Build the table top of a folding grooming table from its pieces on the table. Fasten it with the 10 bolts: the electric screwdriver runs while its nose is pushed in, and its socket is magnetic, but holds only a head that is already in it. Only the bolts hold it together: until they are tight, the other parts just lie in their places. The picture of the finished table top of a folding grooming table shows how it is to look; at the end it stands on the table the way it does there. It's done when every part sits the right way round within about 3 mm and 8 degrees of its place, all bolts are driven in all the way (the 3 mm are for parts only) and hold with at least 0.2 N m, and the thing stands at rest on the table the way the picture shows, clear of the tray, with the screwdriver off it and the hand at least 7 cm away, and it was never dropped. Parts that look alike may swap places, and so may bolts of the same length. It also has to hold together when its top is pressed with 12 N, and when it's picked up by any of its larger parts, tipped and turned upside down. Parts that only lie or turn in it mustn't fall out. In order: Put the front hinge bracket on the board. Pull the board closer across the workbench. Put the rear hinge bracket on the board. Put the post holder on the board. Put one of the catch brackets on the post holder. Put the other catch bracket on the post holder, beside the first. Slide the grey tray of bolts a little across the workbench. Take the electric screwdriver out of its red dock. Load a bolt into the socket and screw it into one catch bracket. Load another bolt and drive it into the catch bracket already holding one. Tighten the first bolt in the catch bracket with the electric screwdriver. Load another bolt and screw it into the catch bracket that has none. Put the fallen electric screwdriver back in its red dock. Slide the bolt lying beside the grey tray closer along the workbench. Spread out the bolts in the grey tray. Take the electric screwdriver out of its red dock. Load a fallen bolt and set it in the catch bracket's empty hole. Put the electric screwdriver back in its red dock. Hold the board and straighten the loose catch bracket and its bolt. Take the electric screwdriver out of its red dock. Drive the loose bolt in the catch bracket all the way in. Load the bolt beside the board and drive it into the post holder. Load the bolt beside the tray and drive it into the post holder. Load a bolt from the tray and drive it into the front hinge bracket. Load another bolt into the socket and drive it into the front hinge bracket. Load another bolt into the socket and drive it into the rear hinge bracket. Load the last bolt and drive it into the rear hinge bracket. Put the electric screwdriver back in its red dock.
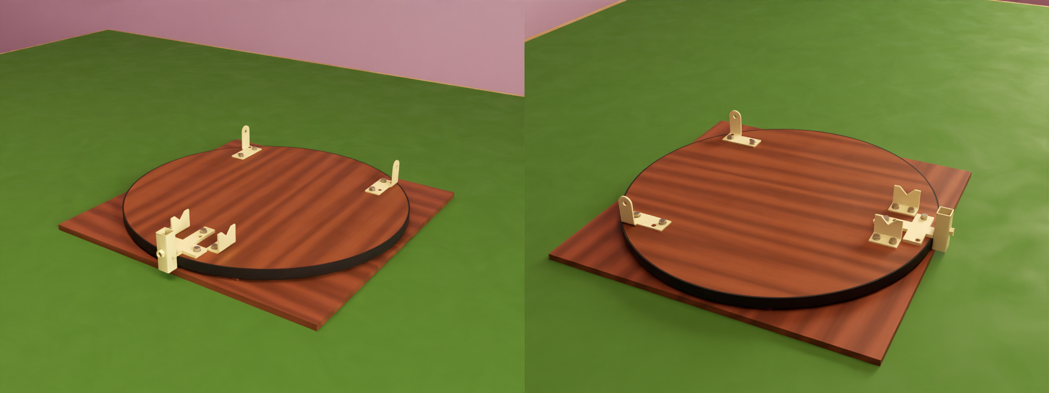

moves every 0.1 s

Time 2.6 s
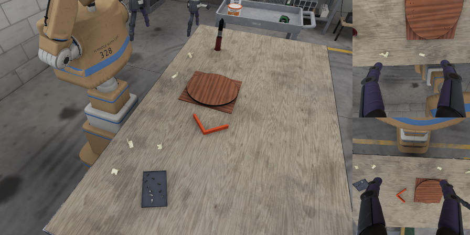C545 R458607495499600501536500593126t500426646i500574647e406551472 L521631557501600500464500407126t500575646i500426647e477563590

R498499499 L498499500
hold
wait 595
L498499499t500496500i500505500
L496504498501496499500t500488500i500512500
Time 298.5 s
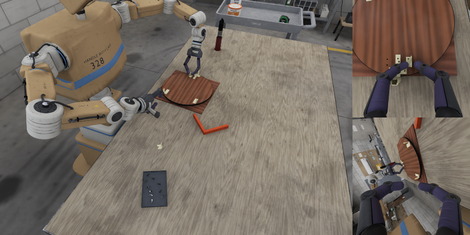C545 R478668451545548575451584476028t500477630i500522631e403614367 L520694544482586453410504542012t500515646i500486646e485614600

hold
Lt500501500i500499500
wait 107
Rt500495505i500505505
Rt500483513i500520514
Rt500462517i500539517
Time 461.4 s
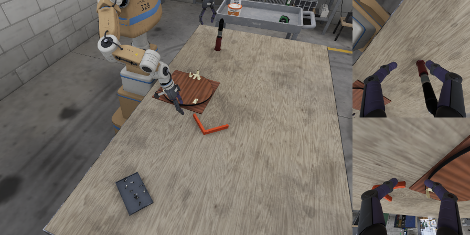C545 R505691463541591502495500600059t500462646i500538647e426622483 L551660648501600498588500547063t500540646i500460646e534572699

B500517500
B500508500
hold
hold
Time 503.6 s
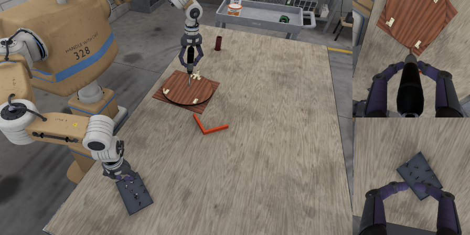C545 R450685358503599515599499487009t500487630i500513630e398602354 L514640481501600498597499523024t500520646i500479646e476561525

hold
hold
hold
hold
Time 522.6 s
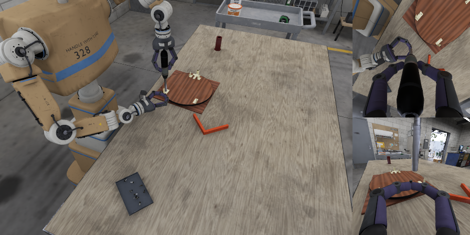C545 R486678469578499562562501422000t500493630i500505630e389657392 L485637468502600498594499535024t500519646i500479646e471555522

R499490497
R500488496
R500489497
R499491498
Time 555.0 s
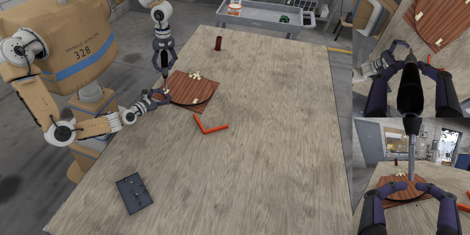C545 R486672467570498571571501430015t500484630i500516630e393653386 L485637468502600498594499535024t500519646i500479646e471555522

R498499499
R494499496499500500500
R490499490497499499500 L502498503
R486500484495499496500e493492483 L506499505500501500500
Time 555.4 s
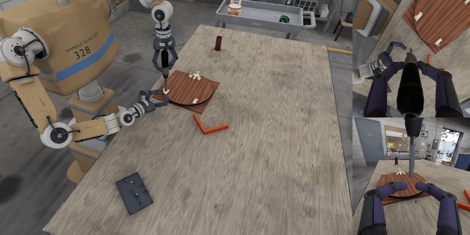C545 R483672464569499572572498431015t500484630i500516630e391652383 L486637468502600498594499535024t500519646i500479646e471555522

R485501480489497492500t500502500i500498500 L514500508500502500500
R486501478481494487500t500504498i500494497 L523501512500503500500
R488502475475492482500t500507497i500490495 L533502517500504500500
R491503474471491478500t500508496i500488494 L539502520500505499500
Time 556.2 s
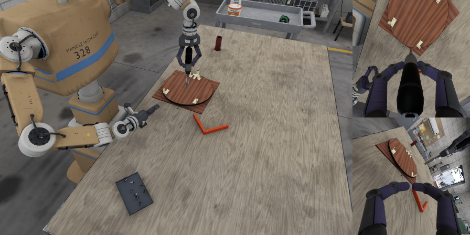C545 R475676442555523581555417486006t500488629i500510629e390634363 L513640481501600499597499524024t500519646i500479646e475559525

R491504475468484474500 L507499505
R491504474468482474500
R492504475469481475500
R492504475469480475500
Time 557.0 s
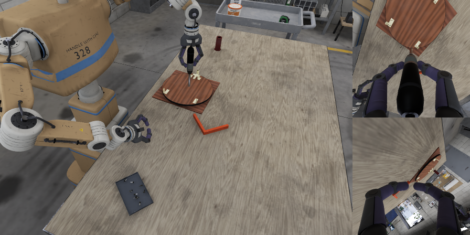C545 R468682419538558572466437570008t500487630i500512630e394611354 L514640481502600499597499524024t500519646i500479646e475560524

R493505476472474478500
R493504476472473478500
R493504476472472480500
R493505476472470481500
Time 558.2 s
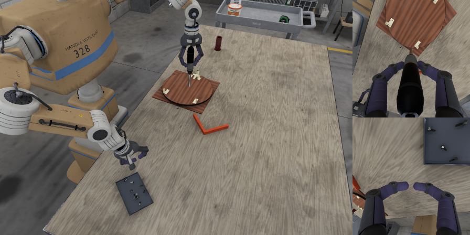C545 R458693384523594524415532457008t500487630i500512630e398594354 L514640481502600499597499524024t500519646i500479646e475558525

R491506472477461496500e508500504 Le498505497
R492504474478461498500
R491505475480463500500e507502504
R492503475482465501500e505505503 Le500501497
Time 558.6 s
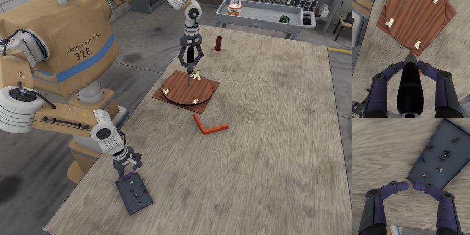C545 R455696371518598506455513411008t500487630i500512630e400593355 L514640481502600499597499524024t500519646i500479646e474559524

R492504480485471502500
R495502487489480502500e506501504 L499497502
R496502493493488502500
R498499497
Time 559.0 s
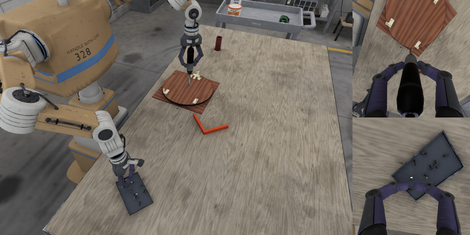C545 R453697365515599497481500402008t500487630i500512630e401594356 L514640481502600499597499524024t500519646i500479646e474560524

hold
hold
R499498502
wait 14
R500500501
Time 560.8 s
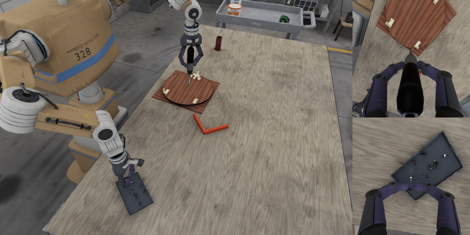C545 R453697365515599497480500402008t500487630i500512630e401594356 L514640481502600499597499524024t500519646i500479646e474560524

R500506502
R500510502500501499500
R500509502
R500507502
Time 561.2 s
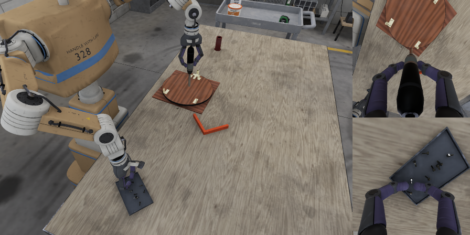C545 R454701365516599497479500402008t500487630i500512630e402597356 L514640481502600499597499524024t500519646i500479646e474560524

R500505501500500500500
R500504501
R499501501
hold
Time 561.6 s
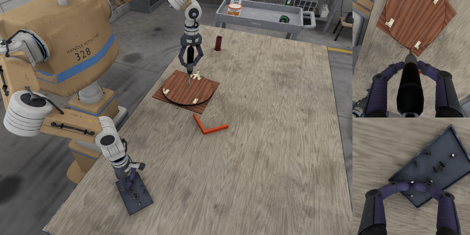C545 R454703365515599497479500402008t500487629i500512630e403598357 L514640481502600499597499524024t500519646i500479646e474559524

Rt500505501i500496501
hold
Ri500496501
Rt500504500i500495500
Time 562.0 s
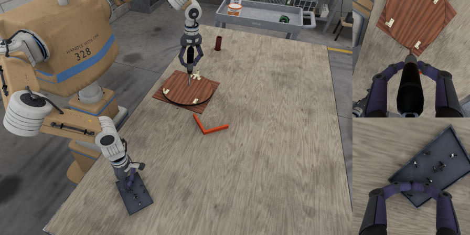C545 R454703365515599497479500402000t500492630i500508630e403598357 L514640481502600499597499524024t500519646i500479646e474560524

hold
Rt500501499i500496498
Rt500502498i500495497
Rt500503498i500493496
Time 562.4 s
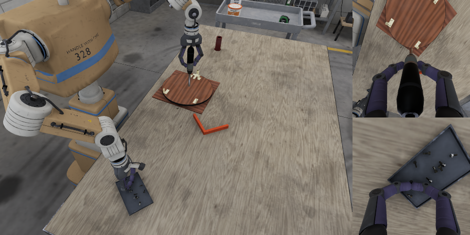C545 R454703365515599497479500402000t500493629i500507630e403598357 L514640481502600499597499524024t500519646i500479646e474560524

Rt500504498i500493496
Rt500505498i500492496
Rt500505497i500491495
Rt500506497i500490495
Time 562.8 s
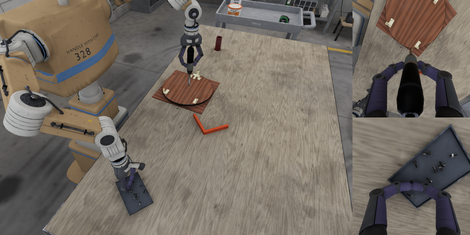C545 R454703365516599497479500402000t500493630i500507630e403598357 L514640481502600499597499524024t500519646i500479646e474560524

Rt500506496i500490494
Ri500489494
Rt500507496i500488493
Rt500507495i500487492
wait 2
L497498501
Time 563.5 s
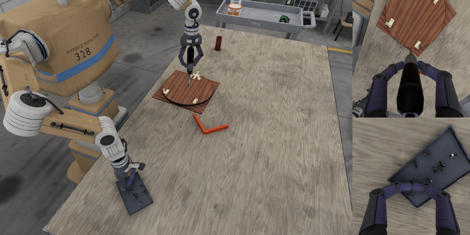C545 R454703365516599497479500402000t500493629i500506630e403598357 L514640481502600499597499524024t500519646i500479646e474560524

R499497501 L490498498
R499494502500501500500e499502499 L481497494500498500500
R499488503501502500500 L470496489500496500500e497497499
R499484504502504499500e495498498 L461495485500496500500
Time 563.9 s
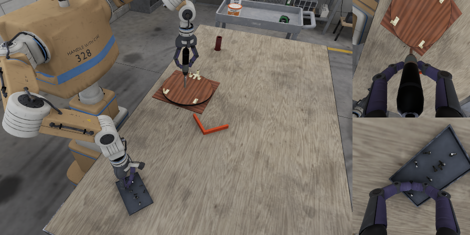C545 R454702365515599497478500402000t500493630i500506630e402598356 L508640479502600499597498526024t500519646i500479646e473559525

R502481508504509498500 L457493483500495500500
R502485512507515498500 L458496483499495501500
R504487517511522498500 L463496486499496501500
R505489522514527498500 L472495490500497501500
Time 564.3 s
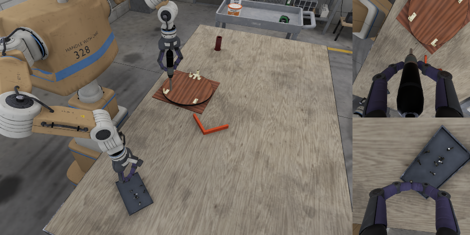C545 R455695370518598504457512410000t500493630i500506630e398597354 L489638470503600499594498533024t500519646i500479646e472555523

R506491524516530498500 L482495494500498501500
R506493524517530499500 L491496497
R505494524517531500500
R504494525518531501500
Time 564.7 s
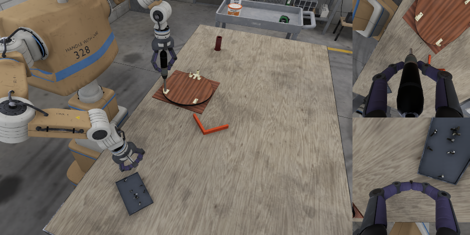C545 R458692380524596517426529439000t500493630i500506630e394600353 L484637467502600499594499535024t500519646i500479646e471555521

R504495524519530503500
R504495524520530504500
R505495523520529505500
R506495523521529506500
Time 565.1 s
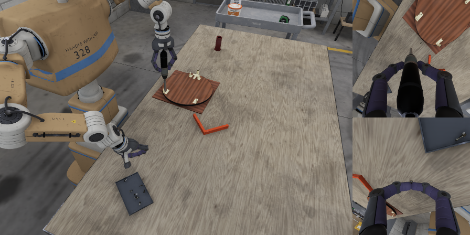C545 R460690390530590531407535488000t500493630i500506630e391605352 L485637467502600499594499535024t500519646i500479646e471555522

R506495523520528507500
R506494523521527508500e499509500
R505494524522527510500
R505494523522526511500
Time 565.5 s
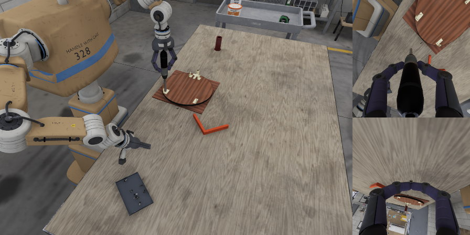C545 R463688400535582545409519537000t500493630i500506630e389610352 L485637467502600499594499535024t500519646i500479646e471556522

R505494523522525511500
R504495523523525512500
R505495523523524513500
R506495523523523513500
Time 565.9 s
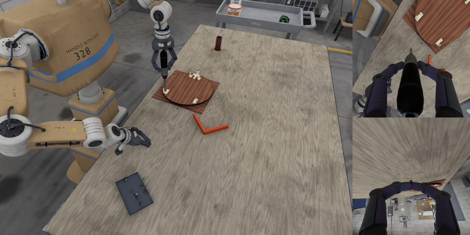C545 R466686412541571558434479572000t500493630i500506630e388616353 L485637467502600499594499535024t500519646i500479646e471555522

R505495523524523514500
R504495524525523515500
R505495522525521515500
R505496522526520516500
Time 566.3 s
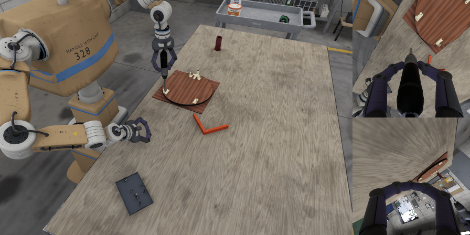C545 R469684421547558567468440574000t500493630i500506630e386624355 L485637467502600499594499535024t500519646i500479646e471555522

R506496524527520518500
R506495524527520518500
R504495523526518517500e498518508
R503496523527517518500
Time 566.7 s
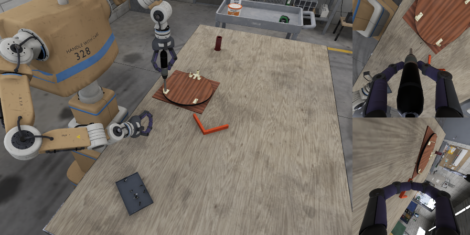C545 R471683431553543573508412547000t500493629i500506630e384632359 L485637467502600499594499535024t500519646i500479646e471556522

R504497524528517519500
R504497524529516519500
R505496524529515518500
R505496523529514518500
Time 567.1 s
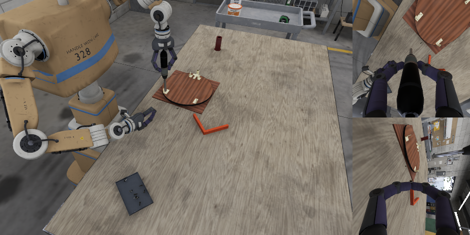C545 R473682440559530575538408507000t500493629i500506630e383642365 L485637467502600499594499535024t500519646i500479646e470556522

R505496523529513519500
R505496524530513519500
R505495524530512519500
R505495523530511518500
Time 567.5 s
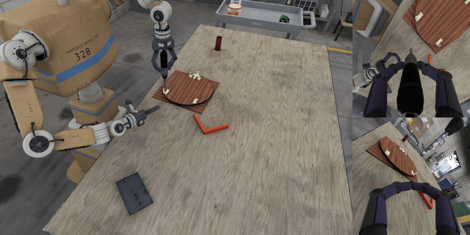C545 R476680451568514572561435455000t500493629i500506630e380652375 L485637467502600499594499535024t500519646i500479646e470556521

R505495523530511518500
R505496523530510517500e497518529
R507496523528508515500
R509496522524506512500
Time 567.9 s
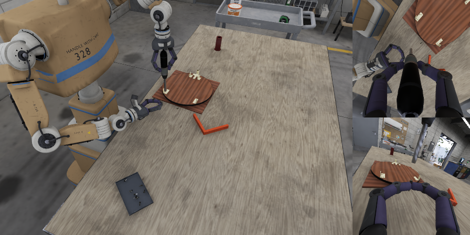C545 R478679459575503567565474429000t500493629i500506630e378660388 L485637467502600499594499535024t500519646i500479646e470556521

R512497521517504509500
R514498519510503506500
R512498515504502503500
R508498511502501501500
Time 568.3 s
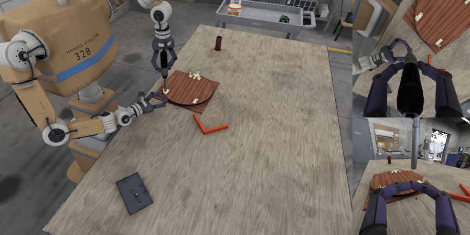C545 R485678468578498562562499422000t500493629i500506630e381663398 L485637468502600499594499535023t500519646i500479646e470556521

R504498506
L498498501
hold
hold
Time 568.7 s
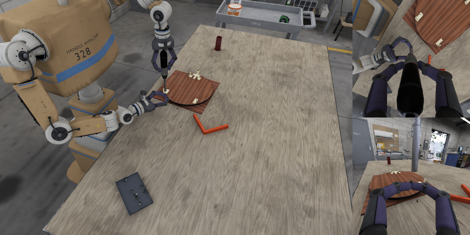C545 R486678470578498562562500421000t500493629i500506630e382664399 L485637468502600499594499535023t500519646i500479646e470556521

hold
hold
hold
hold
hold
hold
hold
hold
hold
hold
hold
hold
hold
hold
hold
Rt500507496
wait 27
Ri500487491
hold
hold
hold
hold
hold
hold
hold
hold
hold
hold
hold
hold
hold
hold
hold
hold
hold
R499496499
R498491497
R498489496
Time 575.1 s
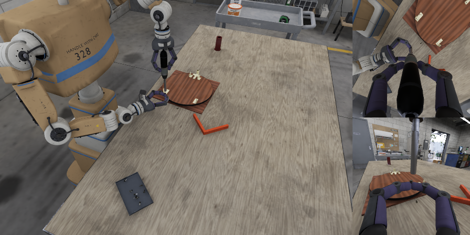C545 R485676469579498562562500421000t500493630i500506630e382663398 L485637468502600499594499535023t500519646i500479646e470556521

R499489496
R499491498
R499492500
R499494500
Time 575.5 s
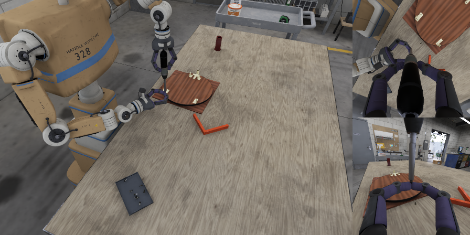C545 R485673468579498562562500421000t500493630i500506630e382663397 L485637468502600499594499535023t500519646i500479646e470556521

R499496500
R499497501500506500500
R499497502500513499500
R498497502500516499500
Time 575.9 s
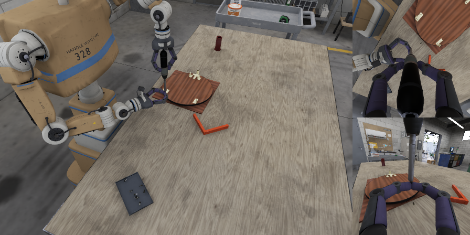C545 R485672467585498552552500415000t500493630i500506630e378665400 L485637467502600499594499535023t500519646i500479646e470556522

R498498502500517500500
R499498500500506500500
R499498499500492500500
R501498498500485500500
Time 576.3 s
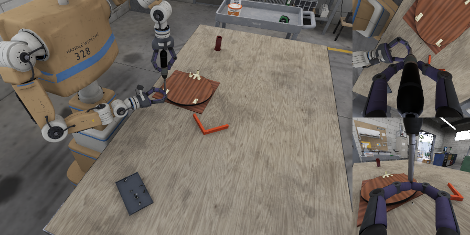C545 R485672467586498551551500414000t500493630i500506630e376666404 L485637468502600499594499535023t500519646i500479646e470556521

R501498499500483500500
R500498500500482500500
R500498501500482500500
R500498500500482500500
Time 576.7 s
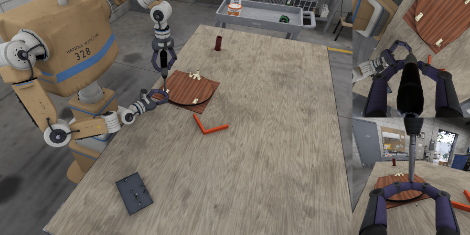C545 R486672468570497571571500430000t500493630i500506630e385661394 L485637468502600499594499535023t500519646i500479646e470556522

R499498499500483500500 L499499501
R499499499499494500500e512492491
R499499500499507500500
R498498501500509500500
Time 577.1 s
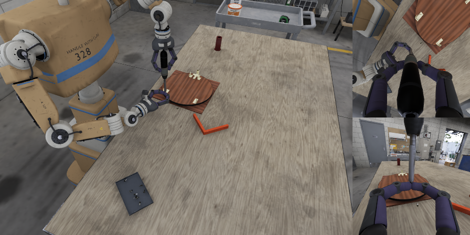C545 R486672467566498575575499433000t500493630i500506630e389659391 L485637467501600499594499535023t500519646i500479646e470556522

R499498501500505500500
hold
hold
hold
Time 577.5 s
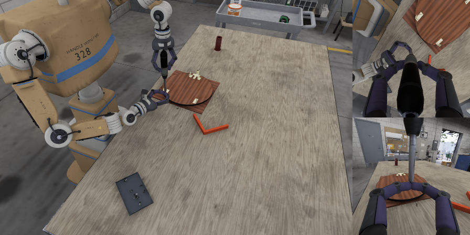C545 R486672467570498572572500430000t500493630i500506630e387660392 L485637467502600499594499535023t500519646i500479646e470556522

hold
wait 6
R499499501
R499501501 L499498501
R499503501500501500500 L499498501500499500500
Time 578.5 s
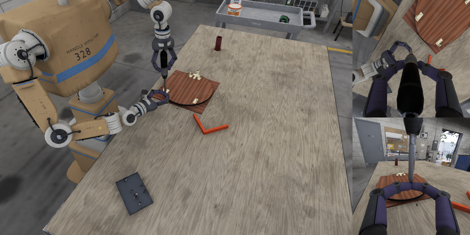C545 R486672468570498572572500430000t500493630i500506630e387660392 L485637467502600499594499535023t500519646i500479646e470556522

R498504501500502500500 L499498501500497500500
R498507503500505500500 L499498501500493500500e498498498
R499510505500509500500 L500498501500488500500
R499509505500509500500 L500498502500484500500e498498498
